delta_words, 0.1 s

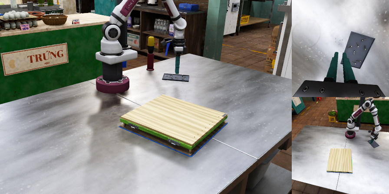R 180 494 1508, 1 100 -2, -1 2 100, 13. Camera 559, 1 40 92, 100 -2 0

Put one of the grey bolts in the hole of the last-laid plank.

R left 2 down 20 away 45 tipaway 1 ccw 5
